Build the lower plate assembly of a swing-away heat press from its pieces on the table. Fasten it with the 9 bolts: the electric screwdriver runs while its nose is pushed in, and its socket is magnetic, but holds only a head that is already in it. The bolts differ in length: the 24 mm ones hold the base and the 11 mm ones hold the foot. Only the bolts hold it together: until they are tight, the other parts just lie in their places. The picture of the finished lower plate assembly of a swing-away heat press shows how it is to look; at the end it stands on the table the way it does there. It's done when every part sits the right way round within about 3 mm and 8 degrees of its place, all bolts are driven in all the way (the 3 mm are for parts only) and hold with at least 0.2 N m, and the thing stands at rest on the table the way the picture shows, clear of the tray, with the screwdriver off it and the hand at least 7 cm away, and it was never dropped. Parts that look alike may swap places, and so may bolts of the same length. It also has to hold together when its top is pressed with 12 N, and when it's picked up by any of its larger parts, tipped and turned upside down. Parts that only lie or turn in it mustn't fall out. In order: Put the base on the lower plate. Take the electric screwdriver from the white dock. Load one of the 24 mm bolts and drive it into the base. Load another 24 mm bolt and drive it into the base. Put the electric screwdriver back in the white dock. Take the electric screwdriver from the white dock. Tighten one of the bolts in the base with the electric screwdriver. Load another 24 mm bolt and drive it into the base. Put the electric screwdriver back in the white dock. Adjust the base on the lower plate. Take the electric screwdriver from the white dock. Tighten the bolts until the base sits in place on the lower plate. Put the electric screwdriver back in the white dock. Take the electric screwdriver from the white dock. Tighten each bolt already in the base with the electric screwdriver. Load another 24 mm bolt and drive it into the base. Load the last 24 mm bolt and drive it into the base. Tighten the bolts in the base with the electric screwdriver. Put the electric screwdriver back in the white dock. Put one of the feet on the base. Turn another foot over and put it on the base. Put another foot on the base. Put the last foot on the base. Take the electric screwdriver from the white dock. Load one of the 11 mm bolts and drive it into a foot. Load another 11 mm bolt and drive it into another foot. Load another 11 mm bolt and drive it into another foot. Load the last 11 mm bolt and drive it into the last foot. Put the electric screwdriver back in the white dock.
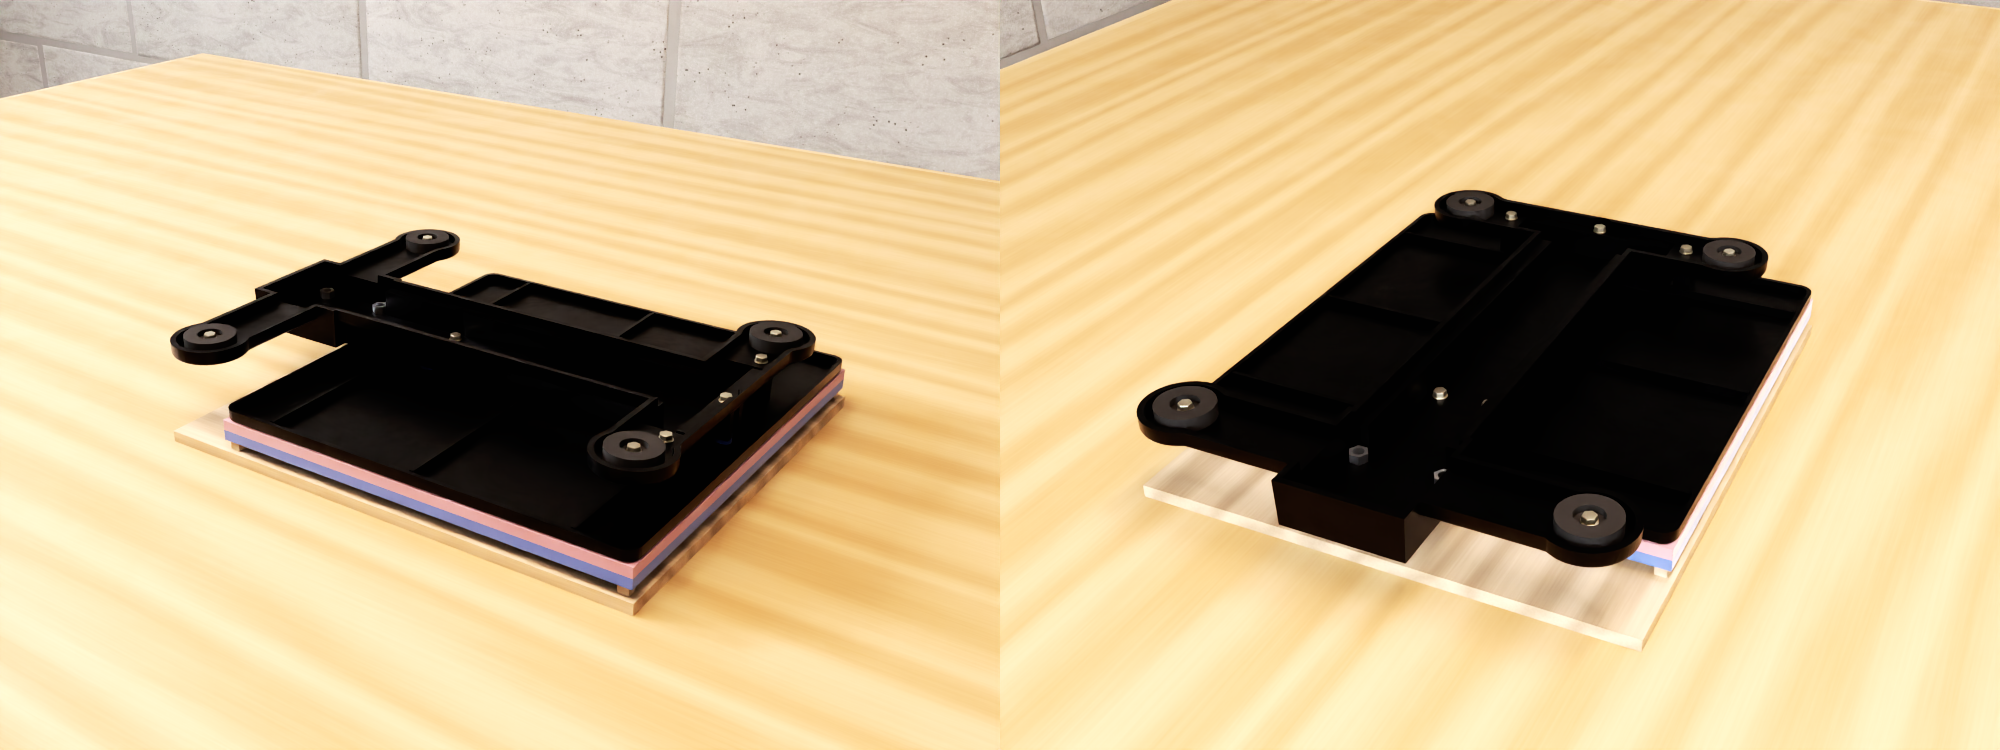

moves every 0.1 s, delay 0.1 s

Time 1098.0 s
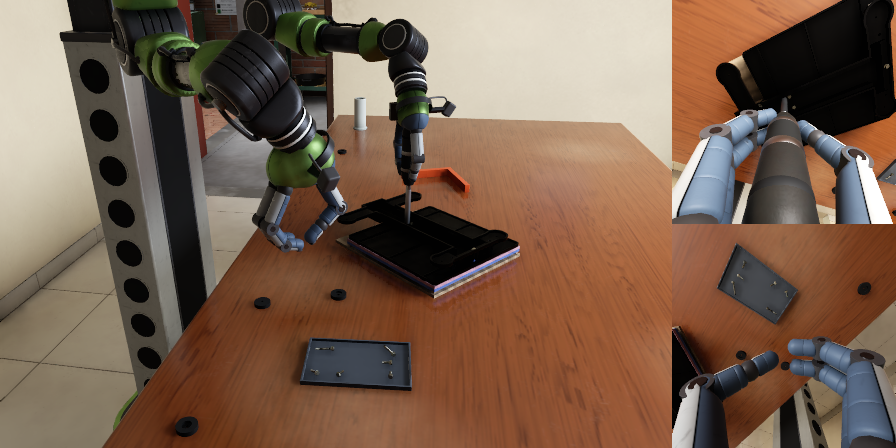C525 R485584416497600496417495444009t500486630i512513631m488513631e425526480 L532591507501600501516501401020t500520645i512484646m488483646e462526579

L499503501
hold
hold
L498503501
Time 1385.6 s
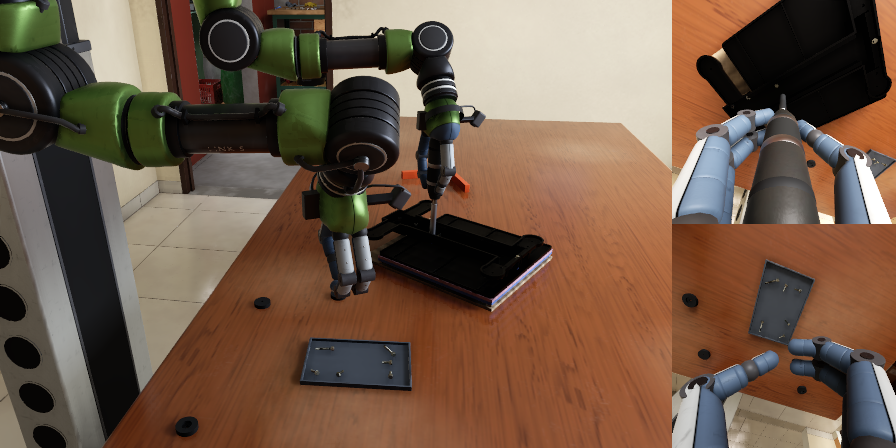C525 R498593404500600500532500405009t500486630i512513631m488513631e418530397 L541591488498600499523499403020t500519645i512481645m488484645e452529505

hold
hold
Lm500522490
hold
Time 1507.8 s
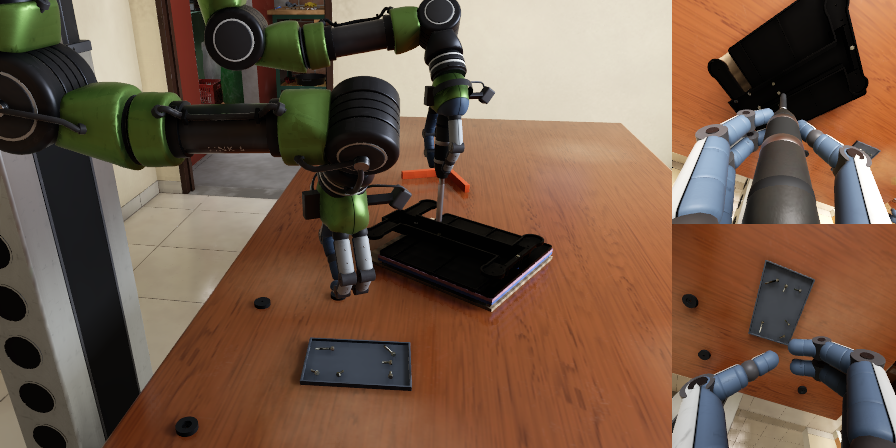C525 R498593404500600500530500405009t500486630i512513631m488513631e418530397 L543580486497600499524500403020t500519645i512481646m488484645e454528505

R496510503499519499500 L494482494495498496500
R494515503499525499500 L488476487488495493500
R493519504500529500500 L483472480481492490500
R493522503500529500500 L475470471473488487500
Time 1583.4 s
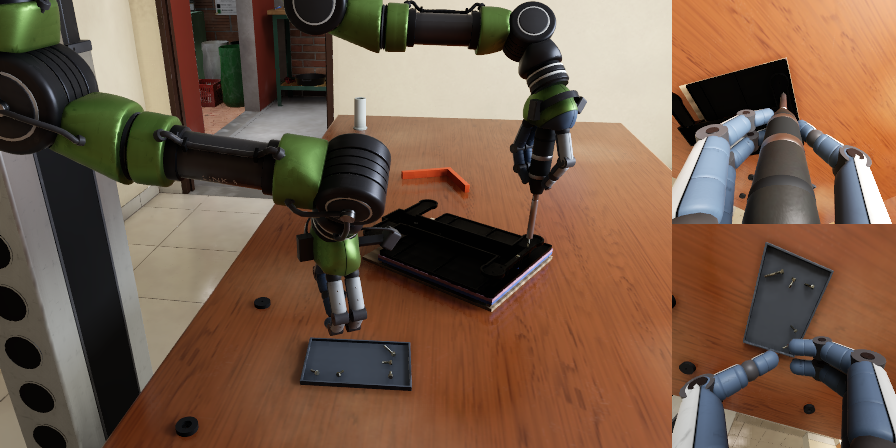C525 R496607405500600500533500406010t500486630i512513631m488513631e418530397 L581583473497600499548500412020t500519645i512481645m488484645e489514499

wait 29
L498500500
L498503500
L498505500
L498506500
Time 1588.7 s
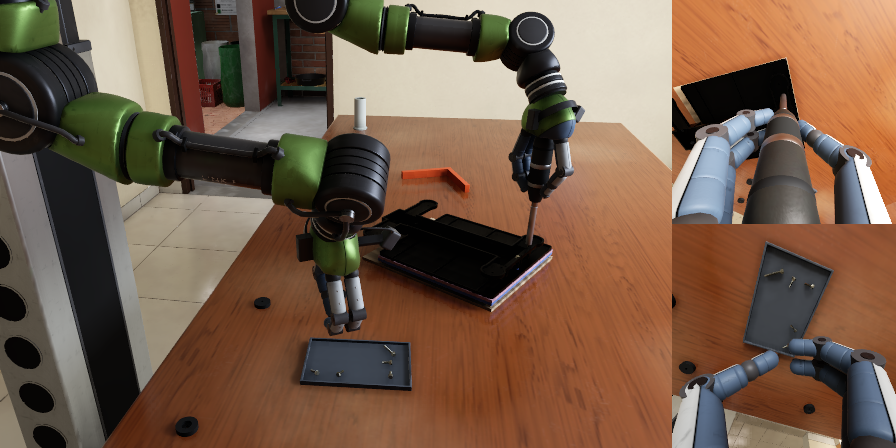C525 R496607405500600500533500406010t500486630i512513631m488513631e418530397 L581587473497600499548500412019t500519645i512481645m488484645e490513499

hold
L498504500
hold
hold
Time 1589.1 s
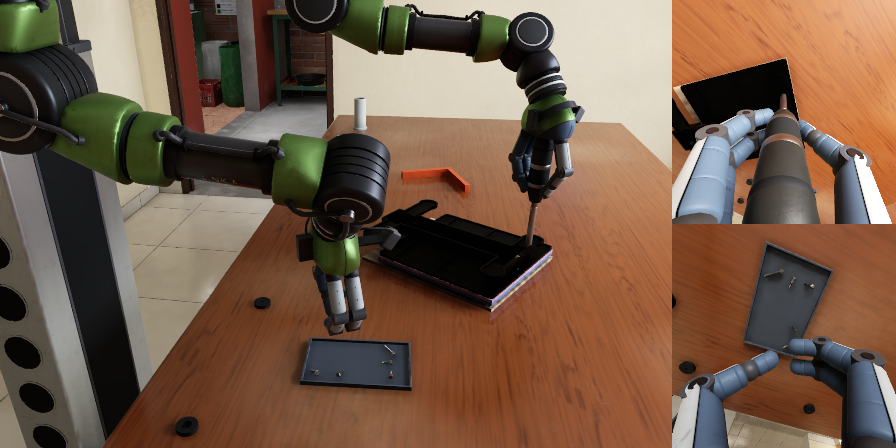C525 R496607405500600500533500406010t500486630i512513631m488513631e418530397 L581587473498600499548500412019t500519645i512481645m488484645e490513499

L497504501
hold
hold
hold
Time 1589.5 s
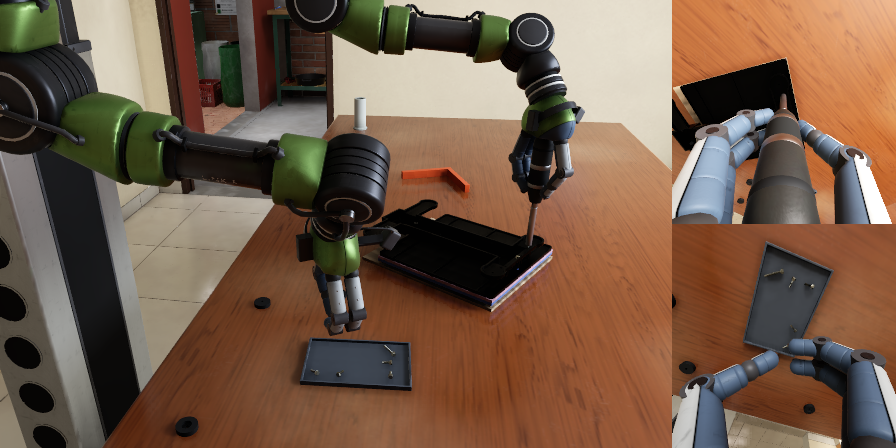C525 R496607405500600500533500406010t500486630i512513631m488513631e418530397 L581587473497600499548500412019t500519645i512481645m488484645e490513499

L498504500
hold
hold
hold
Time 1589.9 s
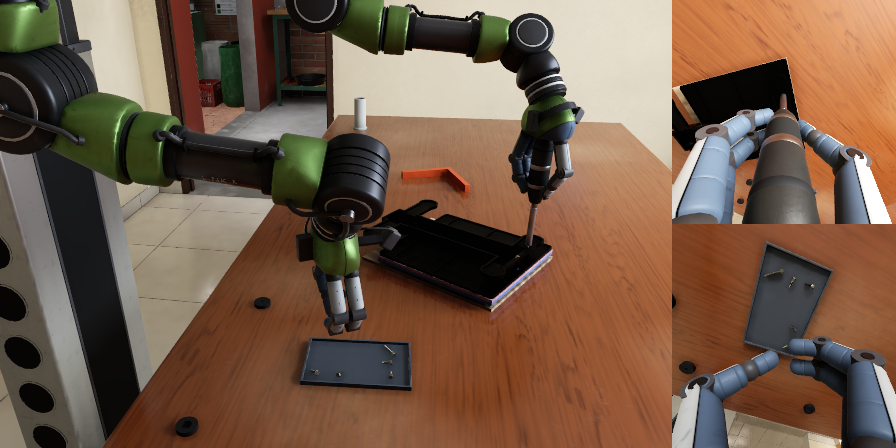C525 R496607405500600500533500406010t500486630i512513631m488513631e418530397 L581587473497600499548500413019t500519645i512481645m488484645e490513499

hold
hold
hold
hold
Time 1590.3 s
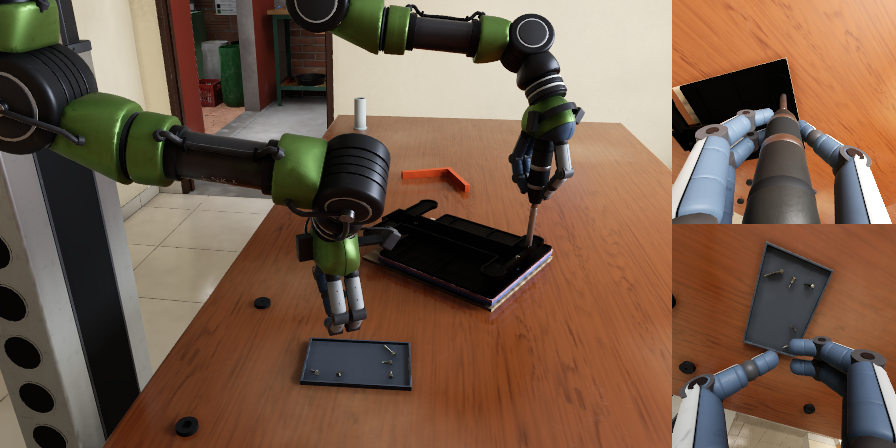C525 R496607405500600500533500406010t500486630i512513631m488513631e418530397 L581587473497600499548500412019t500519645i512481645m488484645e490513499

hold
hold
hold
hold
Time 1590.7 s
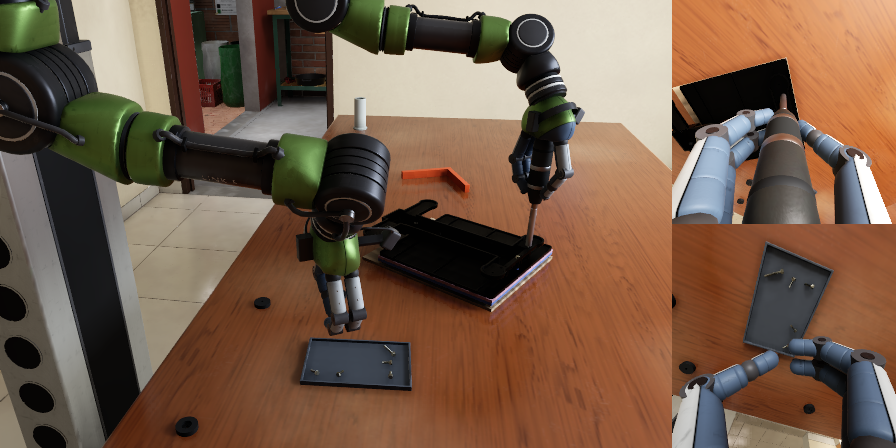C525 R496607405500600500533500406010t500486630i512513631m488513631e418530397 L581587473497600499548500412019t500519645i512481645m488484645e490513499

hold
hold
Li500526489
hold
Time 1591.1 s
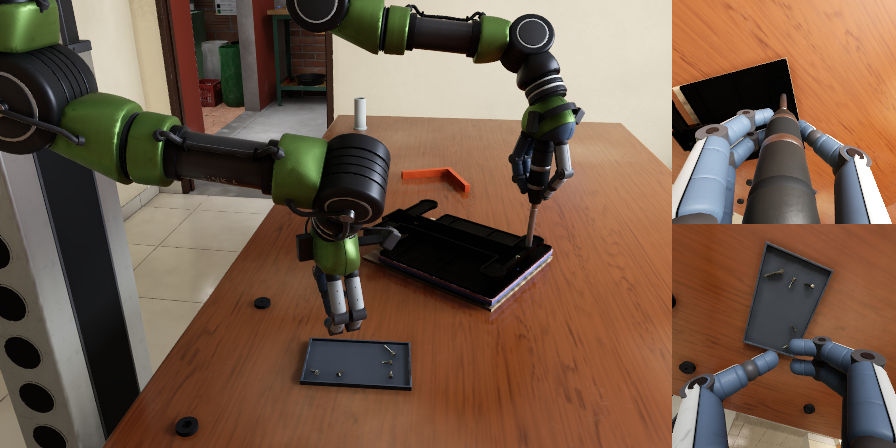C525 R496607405500600500533500406010t500486630i512513631m488513631e418530397 L581587473497600499548500412019t500519645i512481645m488484645e490513499

hold
L498500500
L498496500
L498490500
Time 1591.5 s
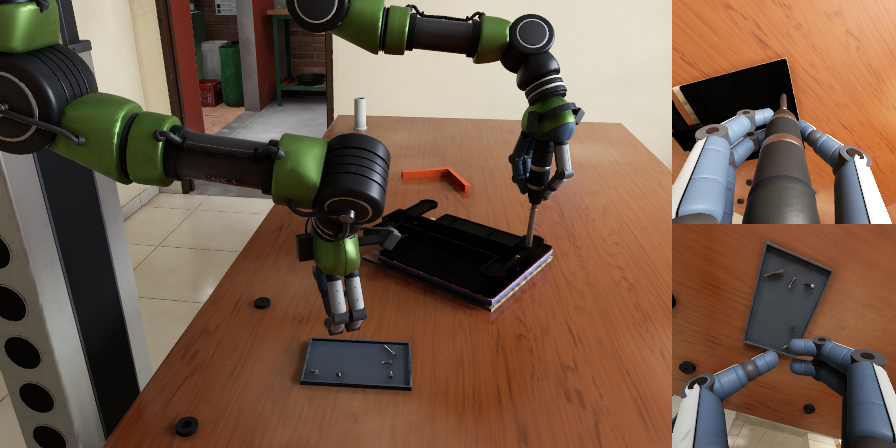C525 R496607405500600500533500406010t500486630i512513631m488513631e418530397 L581587473497600499548500412019t500519645i512481645m488484645e490513499

L498483500
L499474500
L499472500
L499476500
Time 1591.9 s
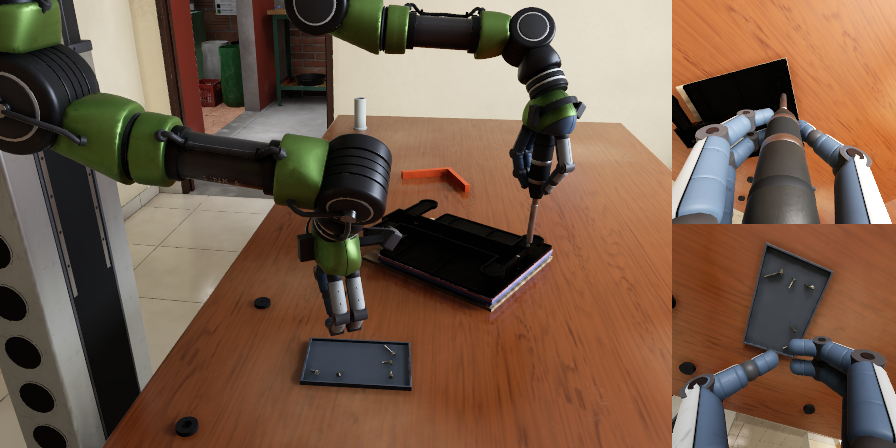C525 R496607405500600500533500406010t500486630i512513631m488513631e418530397 L581583473497600499548500412019t500519645i512481646m488484645e489514499

L499484500
hold
hold
hold
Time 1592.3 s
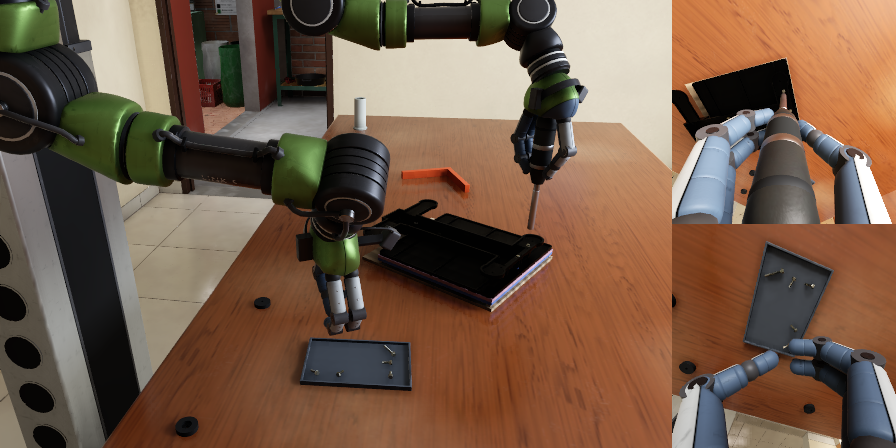C525 R496607405500600500533500406010t500486630i512513631m488513631e418530397 L581578473497600499548501412019t500519645i512481646m488484645e489514499

hold
hold
hold
hold
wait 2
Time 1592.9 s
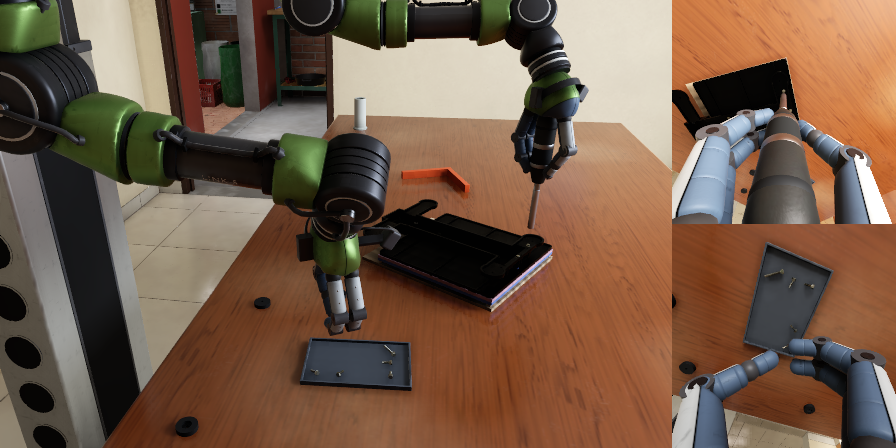C525 R496607405500600500533500406010t500486630i512513631m488513631e418530397 L581578473497600499548501412019t500519645i512481646m488484645e489514499

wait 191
Lm500522489
hold
hold
hold
hold
hold
hold
hold
hold
hold
hold
hold
hold
hold
hold
hold
hold
hold
hold
hold
hold
hold
hold
hold
hold
hold
hold
hold
hold
hold
R500500500499502500500 L499496500
R501500501498504501500 L499493500
R503501503496509502500 L497489500501502498500
R506502504494515503500 L495486499502504497500
R509503506492522504500 L491484498504510493500
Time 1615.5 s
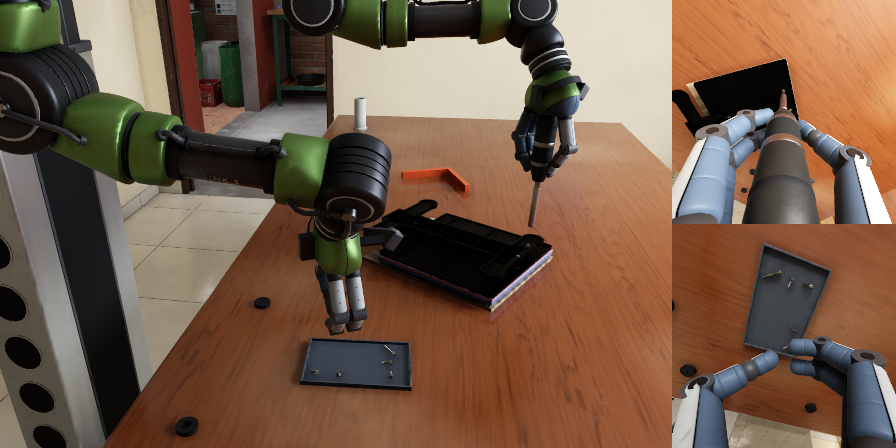C525 R497608406499600497528498404010t500486630i512513631m488513631e419530397 L581576473498600499548500412019t500519645i512481646m488484645e488515499

R511504507490528504500 L488482497506515489500
R513505507490533504500 L482484495510523484500
R514506507491537504500 L477486494513529480500i500526488
R515506507493539504500 L472489494515535478500
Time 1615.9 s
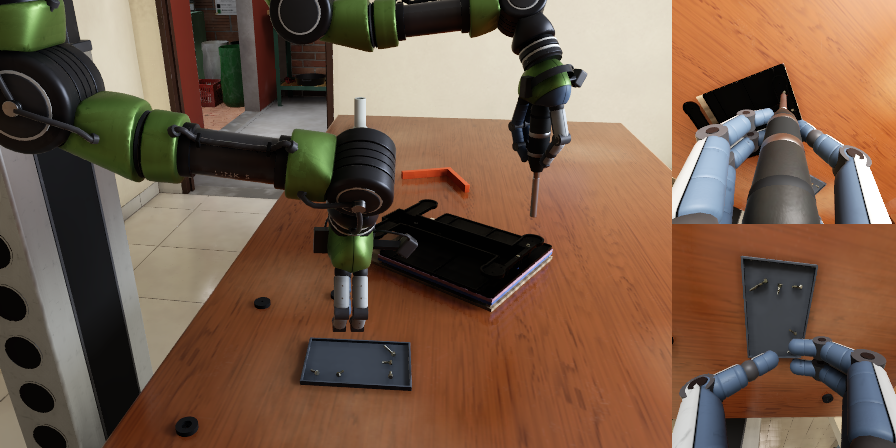C525 R500609407492599488499488401010t500486630i512513631m488513631e421530397 L578572472511599506532502405019t500519645i512481646m488484645e479520498

R515506507495541503500 L469490493517539477500
R515506507497541503500 L468491493518541477500
R514505507498541502500 L467492493519542477500
R514505507501541501500 L466493493519543479500
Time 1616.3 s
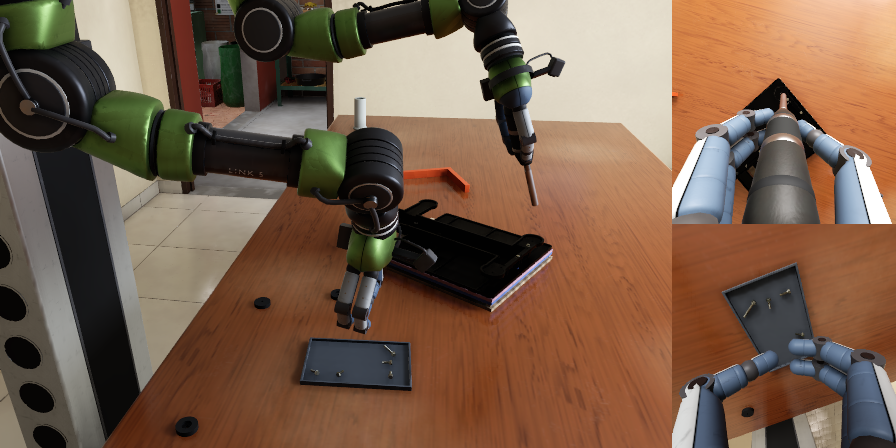C525 R504611409483598487463482409010t500486630i512513631m488513631e424530397 L571569470535593513499514401019t500519645i512481645m488484645e467525499

R513505506502541500500 L466493493519543480500
R513505506504541499500 L466492493519544481500
R513506505506540498500 L465492493519545482500
R512507505507537498500 L465492494519545483500
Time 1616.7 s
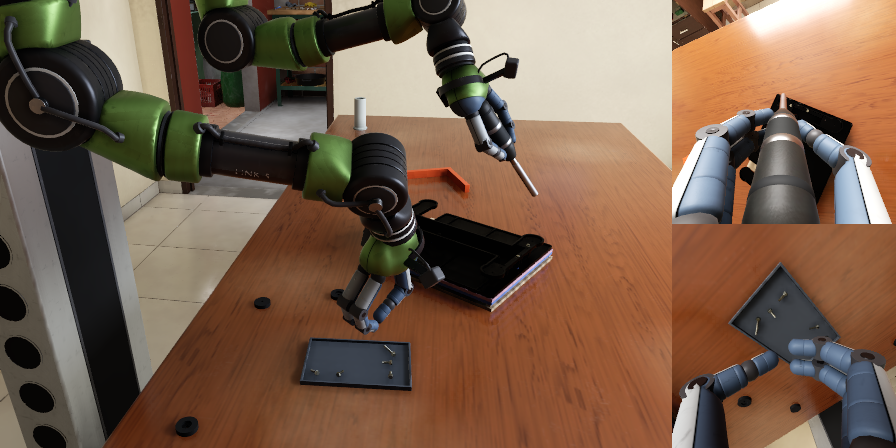C525 R509613412478598499424482438010t500486630i512513631m488513631e425530397 L560567468563578507457541419019t500519645i512481645m488484645e449529502

R510509504507533497500 L465492494519545484500
R508512504506526497500 L465491494518546485500
R505515503504520498500 L465491494518546486500
R503516502503513499500 L465491494518547487500
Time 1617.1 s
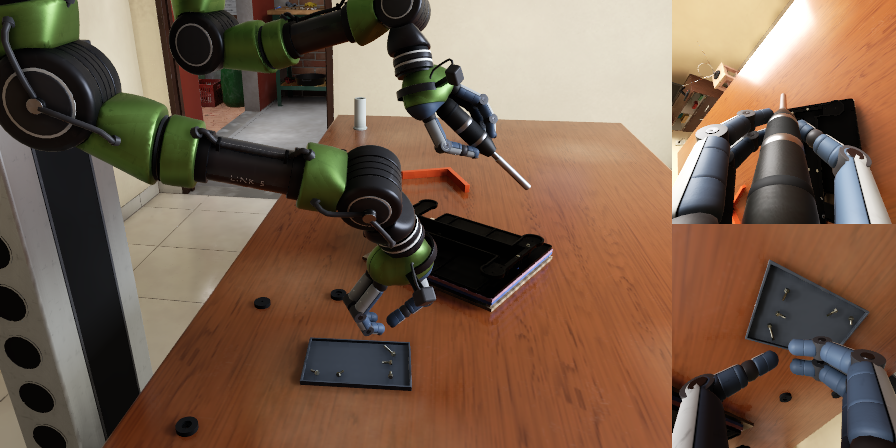C525 R513616413483598513407488466010t500486630i512513631m488513631e425530397 L550564465574566487436563457019t500519645i512481645m488484645e437530505

R501515501 L465491494518547488500
R500512500 L465491494517548489500
R500509500 L465490494517548490500
L466490494516548491500
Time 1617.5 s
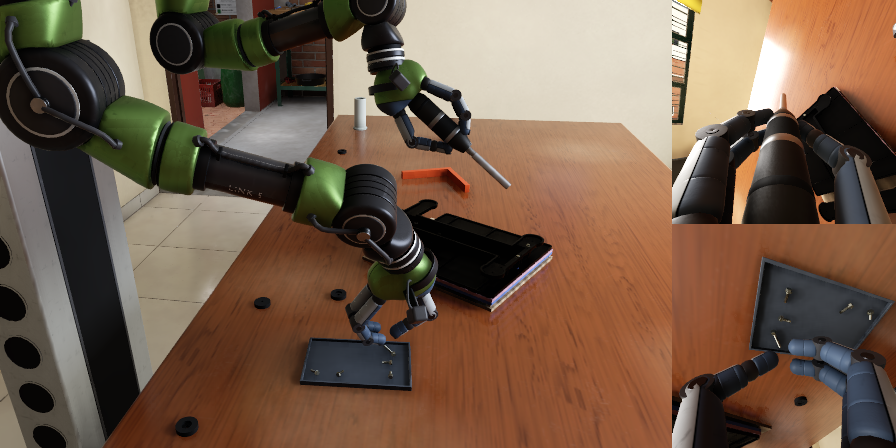C525 R513621414484597516404489474010t500486630i512513631m488513631e427529397 L540562463569562462435576504019t500519645i512481645m488485645e430530507

L467490493515546492500
L470491494513542493500
L473492495511537494500
L479494496509528496500
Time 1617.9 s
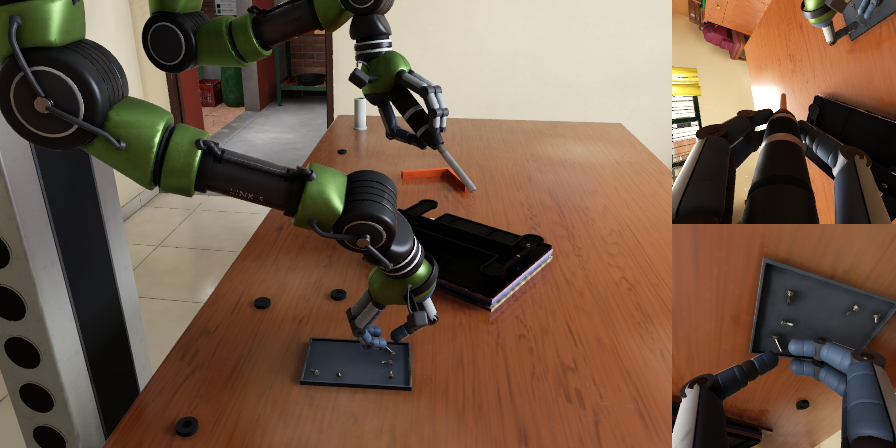C525 R514622414484597516404489474010t500486630i512513631m488513631e427529397 L530559460551564442454577544019t500519645i512481645m488485645e428530508

L485495497506520497500
L491497498504512499500
hold
L497498500
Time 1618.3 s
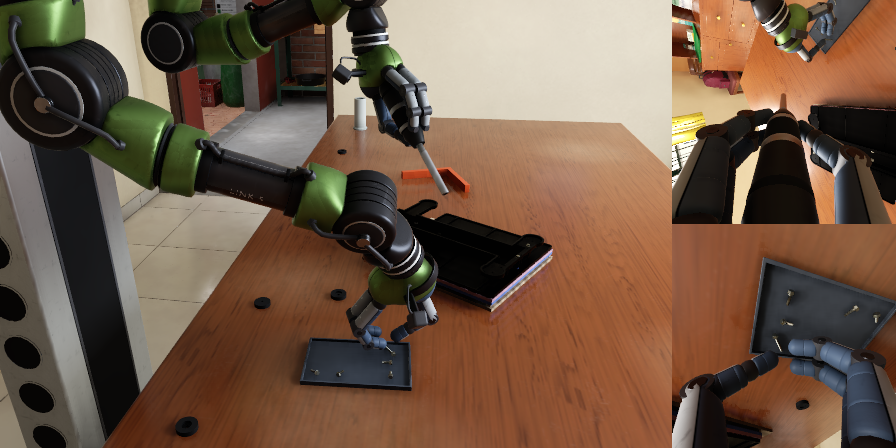C525 R514622414484597516404489474010t500486630i512513631m488513631e427529397 L525558459540567437467575558019t500519645i512481645m488485645e429530508

hold
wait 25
R499500500
R499502500500501499500
R499505500500502499500
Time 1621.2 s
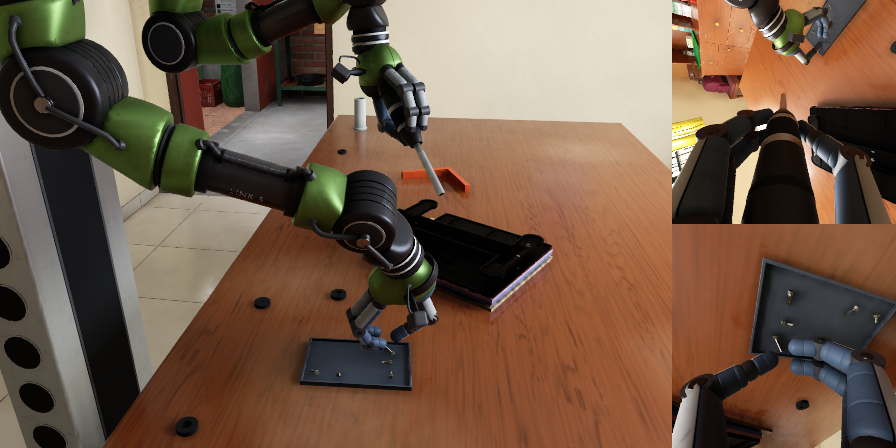C525 R514622414484597516404489474010t500486630i512513631m488513631e427529397 L525558459539567437467574558019t500519645i512481645m488485645e429530508

R500506500500503500500
R500507501500504500500
R500506501
R500505500
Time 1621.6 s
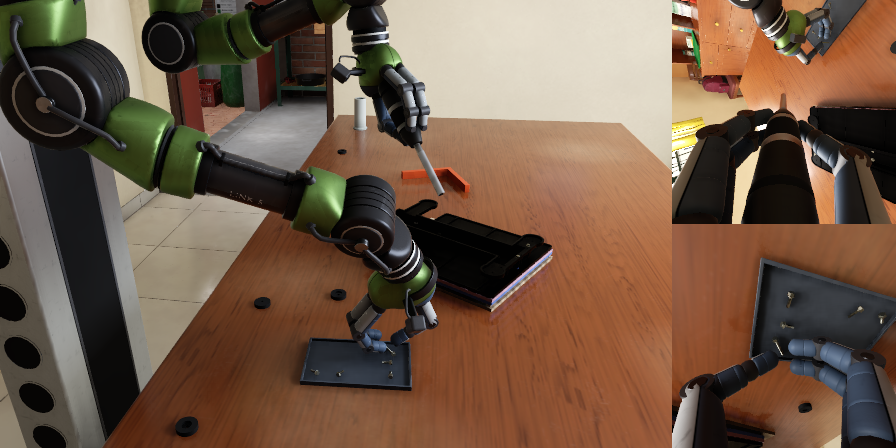C525 R514624414485597517403489477010t500486630i512513631m488513631e428529397 L525558459539567437467574558019t500519645i512481645m488485645e429530508

R499504500
R499503500
R499502500
R500502500
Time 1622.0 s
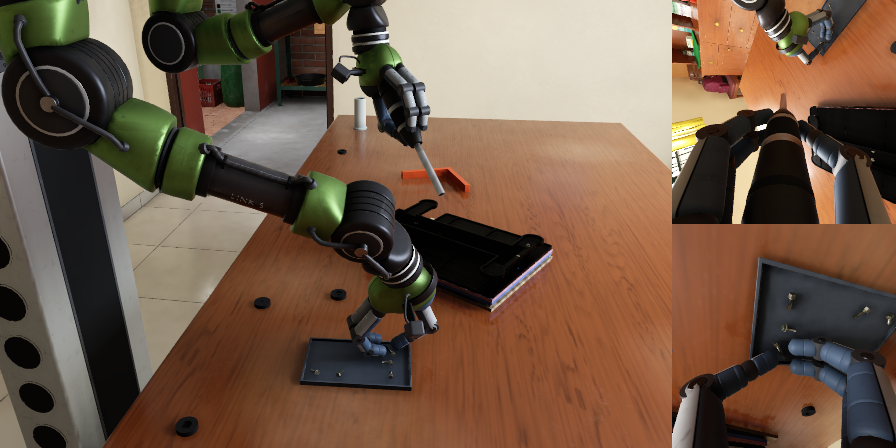C525 R514626414485597517403489478010t500486630i512513631m488513631e428529397 L525558459539567437467574558019t500519645i512481645m488485645e429530508

R500502500
R499503500
R499499500
hold
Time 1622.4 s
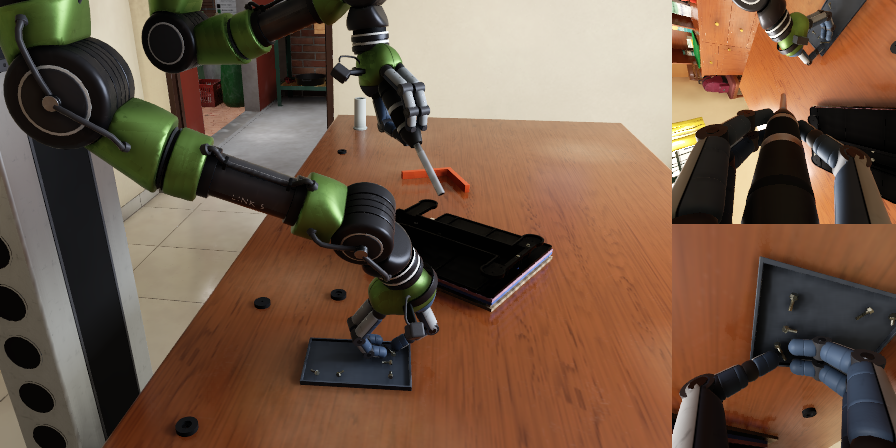C525 R514626414486598517403490478009t500487629i512513631m488513631e429529397 L525558459539567437467574558019t500519645i512481645m488485645e429530508

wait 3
Rt500499501 Li500526489
Rt500499500
Lt500468483
Rt500499500
hold
hold
Rt500502500i500498500m500498500
R499500500t500502499i500498499m500498499
R499501500t500504498i500497498m500496498
Rt500505497i500496498m500496498
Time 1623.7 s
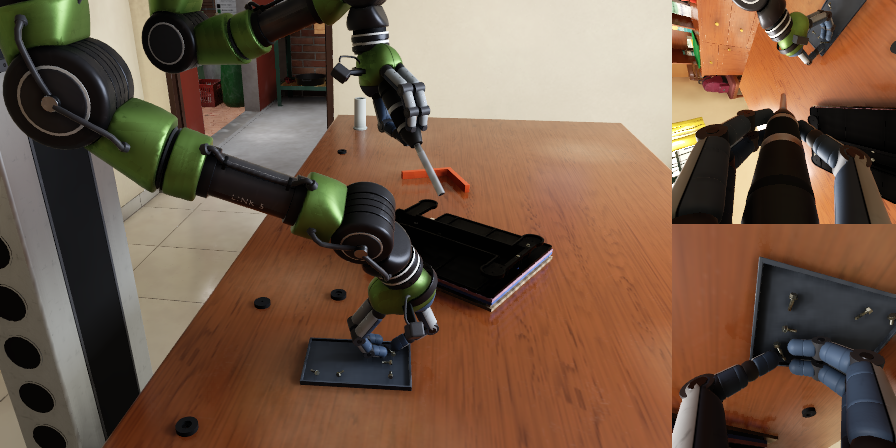C525 R514626414485597517403489478008t500487629i512512631m488512631e429529397 L525558459539567437467574558019t500519645i512481645m488485645e429530508

Rm500496498
Rt500503498i500497499
Rt500502499m500498499
Rt500502500i500498500m500498500
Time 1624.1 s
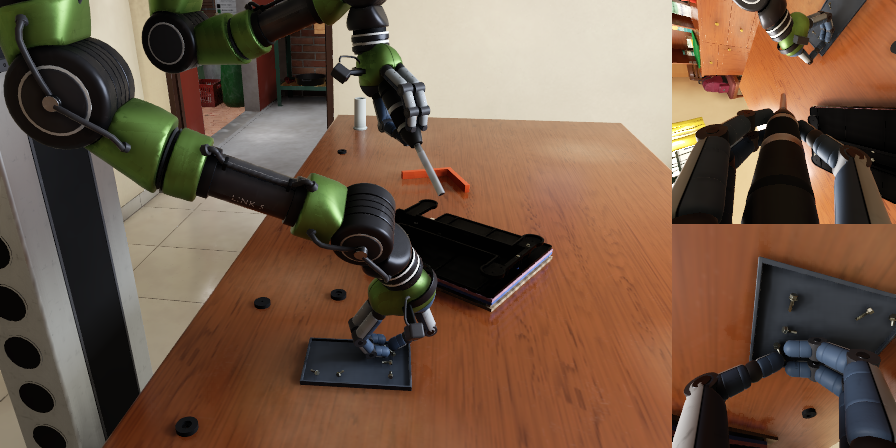C525 R514626414485597517403489478000t500492626i512508629m488507629e429529397 L525558459539567437467574558019t500519645i512481645m488485645e429530508

hold
hold
hold
Rt500501500i500498500m500499500
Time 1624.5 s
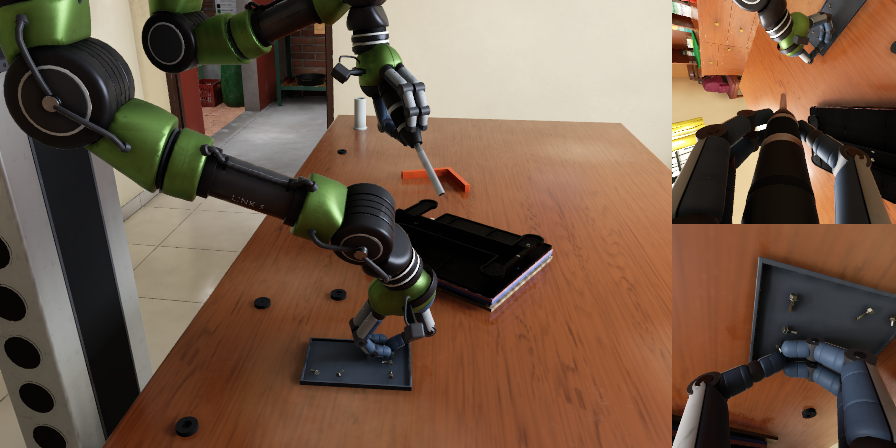C525 R514626414485597517403489478000t500493626i512507629m488506629e429529397 L525558459539567437467574558019t500519645i512481645m488485645e429530508

Rt500502500m500498500
R499500500
Ri500498500
Rt500502499m500498499
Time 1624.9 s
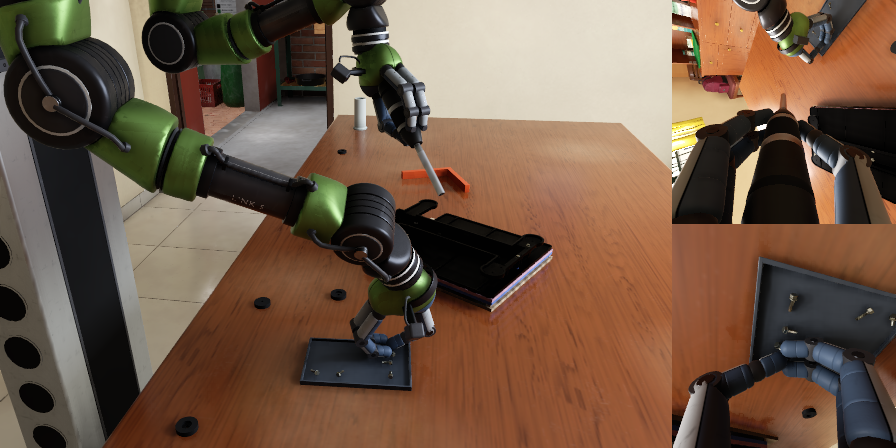C525 R514626414485597517403489478000t500494627i512506629m488505629e429529397 L525558459539567437467574558019t500519645i512481645m488485645e429530508

Rt500502499
R499498500i500498499
R499496500
R499494500t500502499
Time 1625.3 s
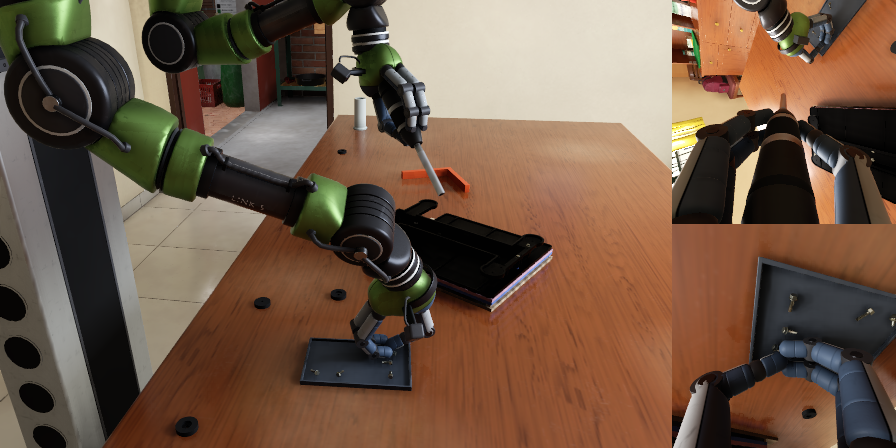C525 R514626414485597517403489478000t500495627i512504629m488504629e429529397 L525558459539567437467574558019t500519645i512481645m488485645e429530508

R499492500
R499489500m500498499
R499487500
R499486500
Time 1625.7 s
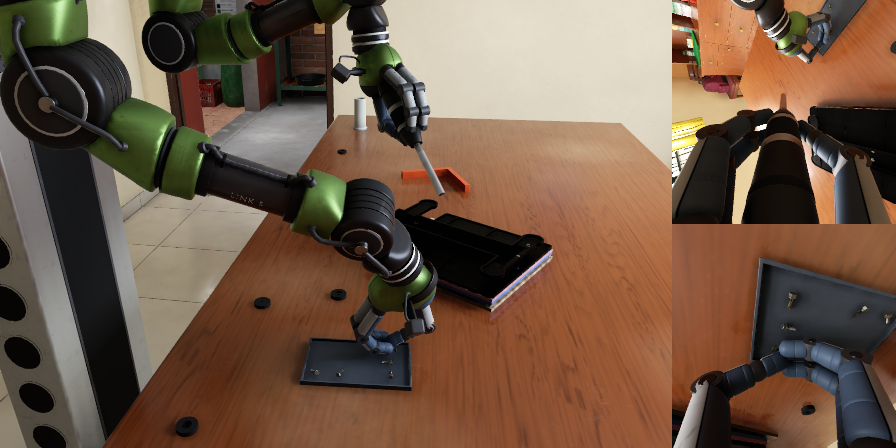C525 R514624414486598517403489478000t500495627i512504629m488504629e427529397 L525558459539567437467574558019t500519645i512481645m488485645e429530508

R500487500
R499490500
hold
hold
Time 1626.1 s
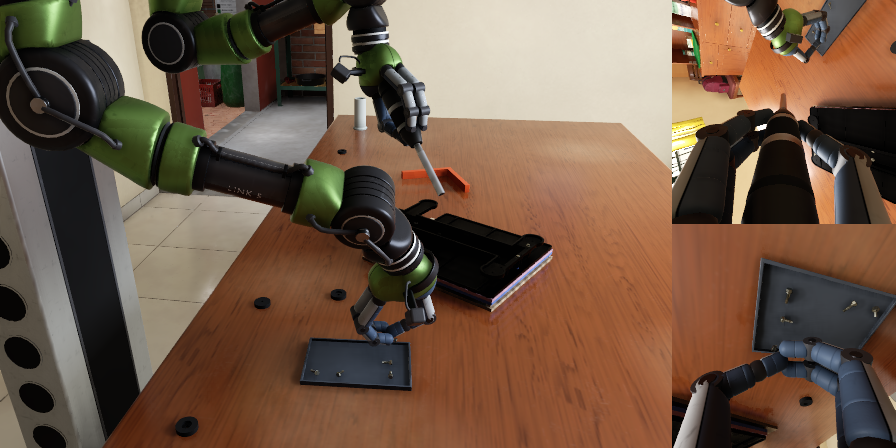C525 R514620414486598517403489478000t500495627i512504629m488504629e426530397 L525558459539567437467574558019t500519645i512481645m488485645e429530508

hold
hold
hold
hold
hold
hold
hold
hold
hold
hold
hold
hold
hold
hold
hold
hold
hold
hold
hold
hold
hold
Lm500521490
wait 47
R500498500
R499496500
R500493500500499500500
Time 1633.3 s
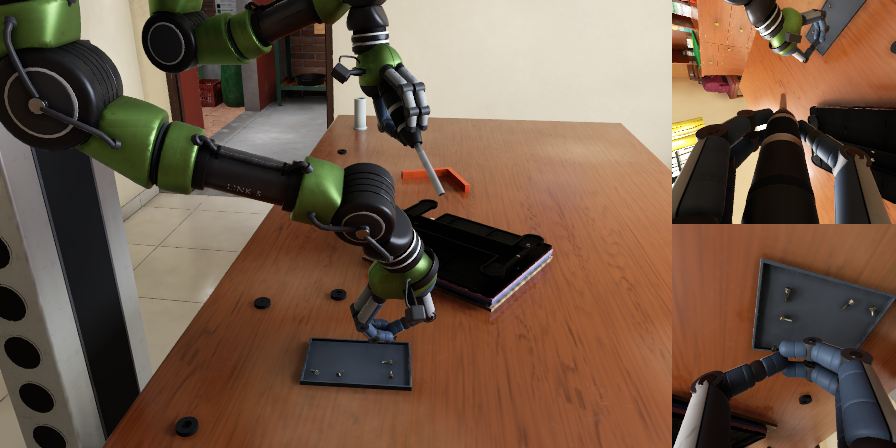C525 R514619414485598517403489478000t500495627i512504629m488504629e425530397 L525558459539567437467574558019t500519645i512481645m488485645e429530508

R500490501499496499500
R501487501498491498500
R503485502497484497500
R504484503496478496500
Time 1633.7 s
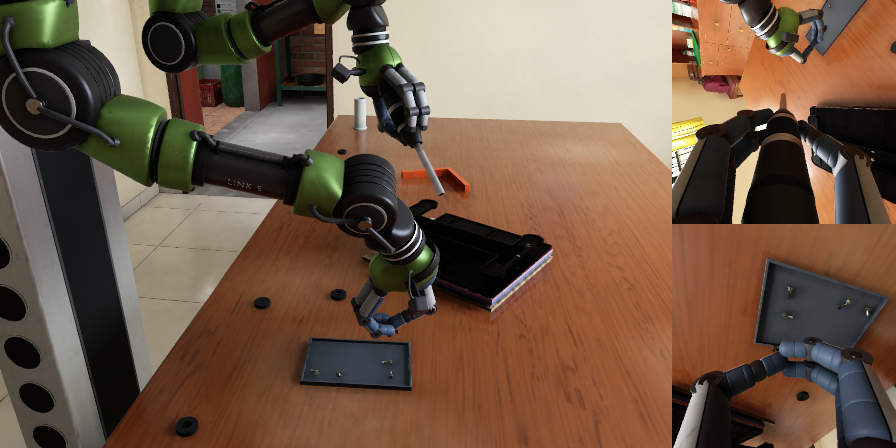C525 R514616414486598514405490471000t500495627i512504629m488504629e425530397 L525558459539567437467574558019t500519645i512481645m488485645e429530508

R507484505495471494500
R508486506495465492500
R508487506495461490500
R509488506496460488500
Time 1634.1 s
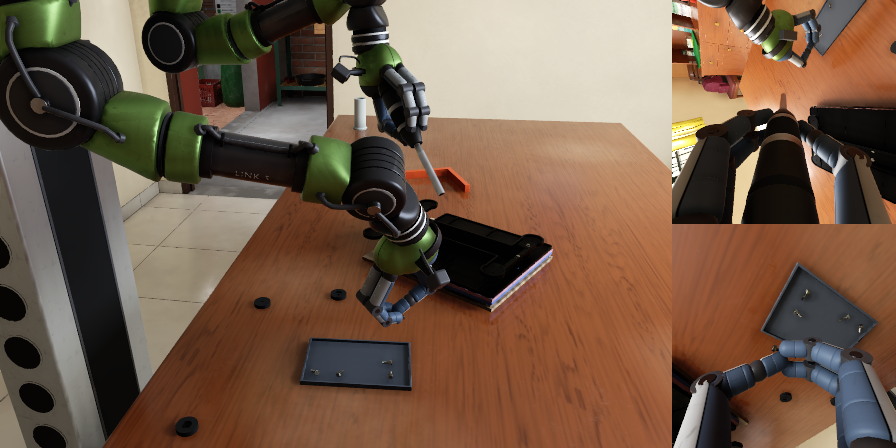C525 R517612415490599504420494441000t500495627i512504629m488504629e426529398 L525558459539567437467574558019t500519645i512481645m488485645e429530508

R509488506497460486500
R509488506498460484500
R509488505499461482500
R508488505500462480500
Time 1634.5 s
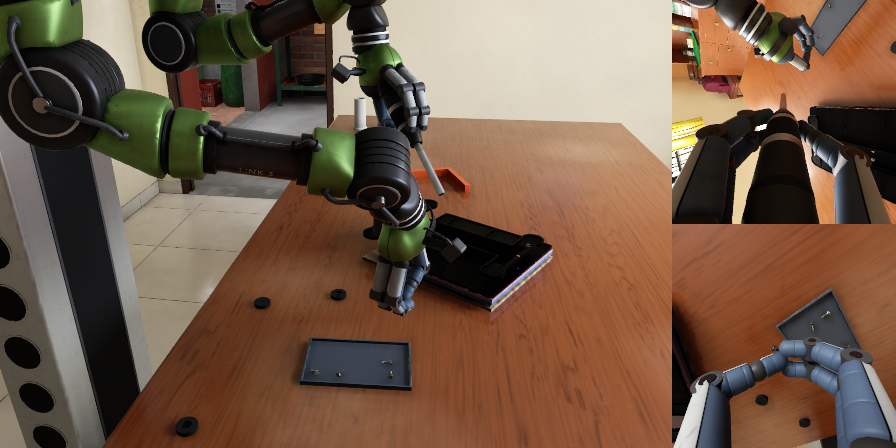C525 R520609417502600500447501415000t500495627i512504629m488504629e426529398 L525558459539567437467574558019t500519645i512481645m488485645e429530508

R508488505502463478500
R508489505503464477500
R509489505504465475500
R510489504505466473500
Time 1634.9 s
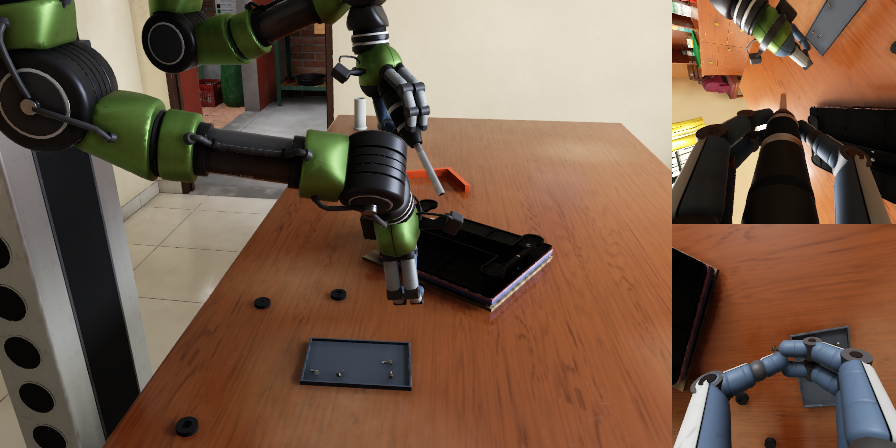C525 R523605419527596508490511401000t500495627i512504629m488504629e424530397 L525558459539567437467574558019t500519645i512481645m488485645e429530508

R510488504507468471500
R510488504508470470500
R509488504510472469500
R510489504512474468500
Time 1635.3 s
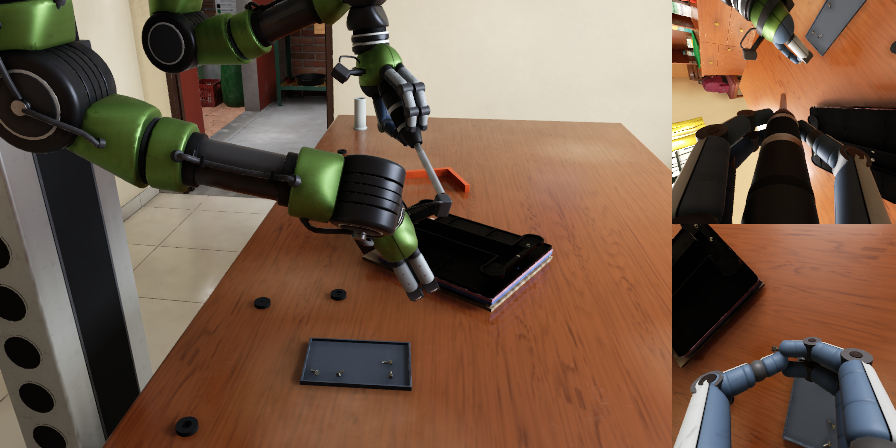C525 R527602420548583528527516405000t500495627i512504629m488504629e424530396 L525558459539567437467574558019t500519645i512481645m488485645e429530508

R510489504515477467500
R511489504516480467500
R511489506517483469500 L497501500
R510489508516487473500 L496504499
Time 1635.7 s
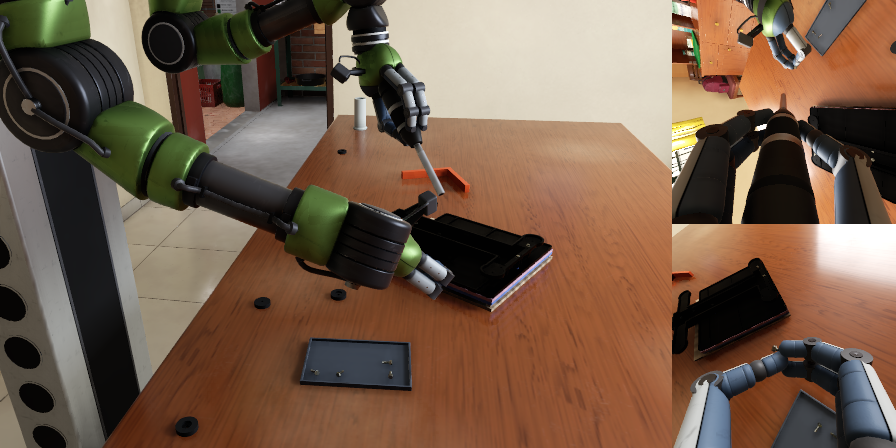C525 R531598423563557553554517418000t500495627i512504629m488504629e431529394 L525558459539567437467574558019t500519645i512481645m488485645e429530508

R509490510514490479500 L495508498
R508491512510494484500 L495512496
R506492513507496490500 L494515494
R504494513 L494517492501500501500
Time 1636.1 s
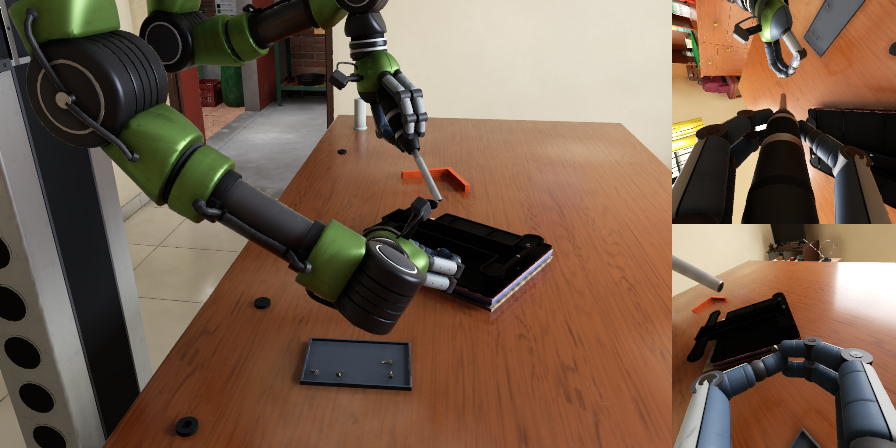C525 R534595426567536565564515425000t500495627i512504629m488504629e440527392 L524561458539567437467574559019t500519645i512481645m488485645e427530508

R502496511 L496517490
R501497508 L497516488
L499513489
L499511490
